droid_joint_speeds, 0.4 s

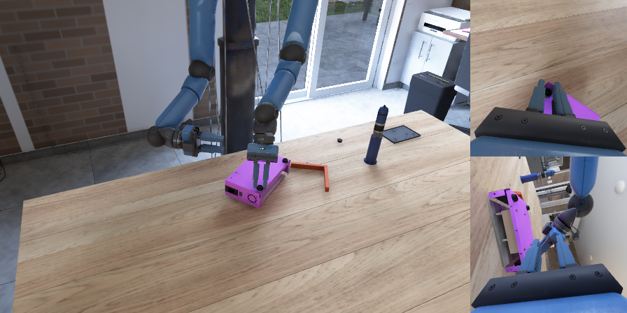R joints 51 -2 73 84 -106 -20, 402 -277 906, 56 83 0, 0 0 100, 32. L joints -44 28 52 -15 -40 -157, 578 -209 848, 59 -33 -74, -48 -87 0, 18. Torso joints 745. Base. Camera 1356 -606 1547, -77 31 -56, 37 93 0

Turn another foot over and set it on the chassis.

[0.00, 0.00, 0.00, 0.00, 0.00, 0.00, 0.66, 0.01, 0.00, -0.02, 0.00, 0.02, -0.01, 0.65, 0.000, 0.000, 0.000, 0.000]
